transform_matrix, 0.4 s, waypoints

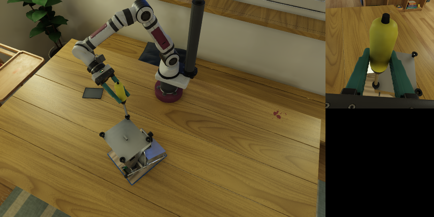R 361 -48 358, 27 84 -47, 95 -30 0, 33. Camera 768 315 1054, -51 -23 -83, -41 91 -1
matrix: 0.146 0.952 0.268 0.361 0.446 -0.305 0.842 -0.048 0.883 -0.004 -0.469 0.358; gripper: 0.033

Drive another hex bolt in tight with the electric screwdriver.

matrix: 0.145 0.952 0.268 0.363 0.444 -0.305 0.843 -0.043 0.884 -0.004 -0.467 0.362; gripper: 0.000
